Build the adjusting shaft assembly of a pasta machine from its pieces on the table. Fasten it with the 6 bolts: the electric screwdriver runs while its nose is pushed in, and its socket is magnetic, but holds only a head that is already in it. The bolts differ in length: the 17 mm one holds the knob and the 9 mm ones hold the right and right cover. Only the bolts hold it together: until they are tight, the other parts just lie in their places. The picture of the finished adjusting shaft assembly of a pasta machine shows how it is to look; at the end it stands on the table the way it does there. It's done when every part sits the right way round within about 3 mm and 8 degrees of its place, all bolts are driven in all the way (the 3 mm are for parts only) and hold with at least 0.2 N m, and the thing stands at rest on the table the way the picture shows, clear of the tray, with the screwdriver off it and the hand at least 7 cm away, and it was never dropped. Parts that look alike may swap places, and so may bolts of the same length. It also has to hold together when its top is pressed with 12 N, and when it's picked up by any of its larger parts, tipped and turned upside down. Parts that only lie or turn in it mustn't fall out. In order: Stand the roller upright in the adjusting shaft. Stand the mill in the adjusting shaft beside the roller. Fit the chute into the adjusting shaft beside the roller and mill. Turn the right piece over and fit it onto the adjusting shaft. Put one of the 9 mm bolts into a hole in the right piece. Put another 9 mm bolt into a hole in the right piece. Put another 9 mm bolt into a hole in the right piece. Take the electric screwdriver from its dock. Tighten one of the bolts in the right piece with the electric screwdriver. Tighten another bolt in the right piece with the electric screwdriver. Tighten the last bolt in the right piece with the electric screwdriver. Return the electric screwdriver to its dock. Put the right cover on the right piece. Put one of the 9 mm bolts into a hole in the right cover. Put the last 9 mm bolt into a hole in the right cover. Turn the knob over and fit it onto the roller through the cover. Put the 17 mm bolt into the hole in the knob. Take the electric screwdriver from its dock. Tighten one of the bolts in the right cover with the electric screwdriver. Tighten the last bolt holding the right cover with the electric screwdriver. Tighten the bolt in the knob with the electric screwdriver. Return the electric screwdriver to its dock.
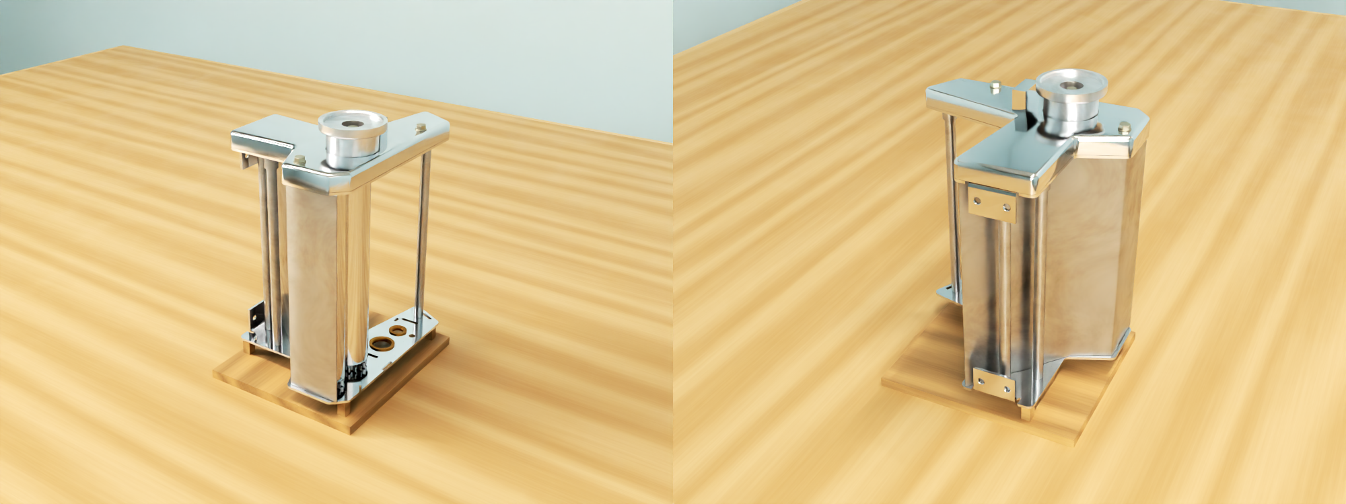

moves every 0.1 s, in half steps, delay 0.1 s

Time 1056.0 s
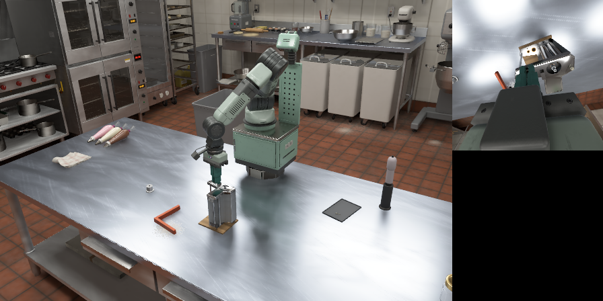C525 R482694591500600500570500429006e540584618

hold
hold
hold
hold
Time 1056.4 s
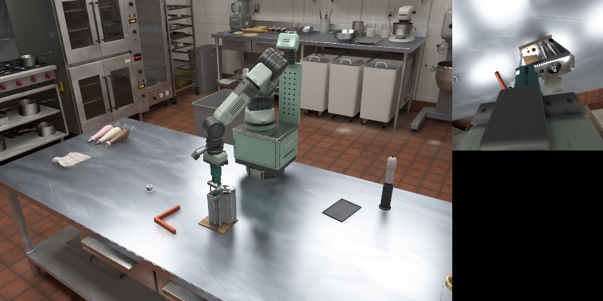C525 R482694591500600500570500429006e540584618

hold
hold
hold
hold
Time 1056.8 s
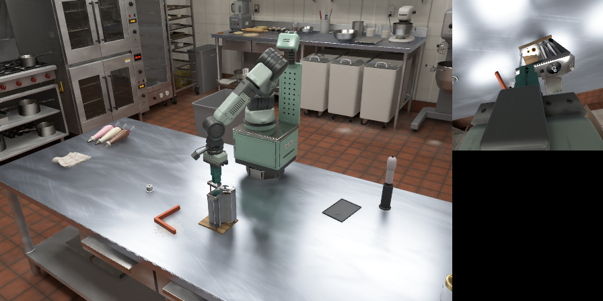C525 R482694591500600500570500429006e540584618

hold
hold
hold
hold
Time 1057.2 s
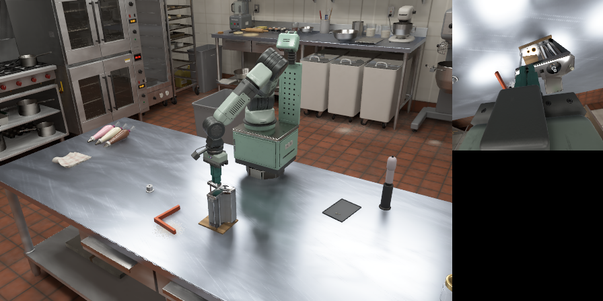C525 R482694591500600500570500429006e540584618

hold
hold
hold
R500500500500500500514
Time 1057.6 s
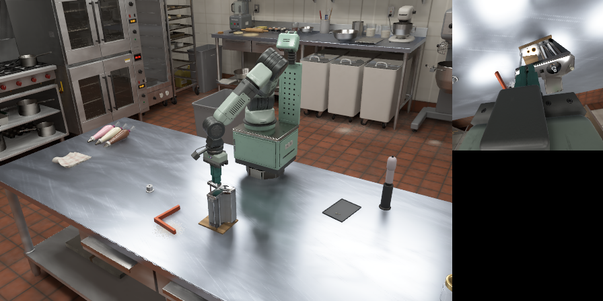C525 R482694591500600500570500429006e540584618

R500500500500500500504
R500498500
R500494500
R499488502
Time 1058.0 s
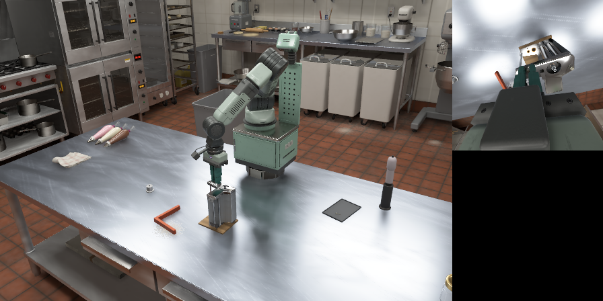C525 R482694591500600500570500429010e540584618

R499476502503496499500
R498468503505492499540
R497464505510486499500
R493466508514482499500
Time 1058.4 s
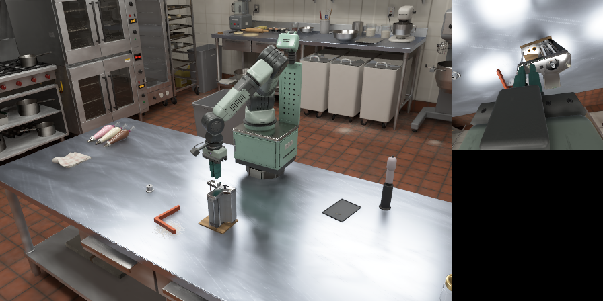C525 R482688592500600503573502432010e540582620

R492474509518476497500
R490478513521470496500
R489482515523470497500
R489482512523470497500
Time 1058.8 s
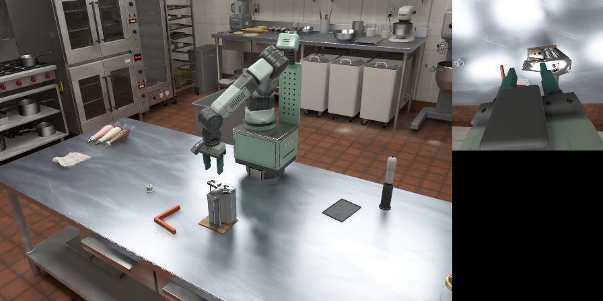C525 R480682594500599517585509448050e540582620

R489484512522470494500
R490486513520470493500
R487488515520470493500
R484488516521470491500
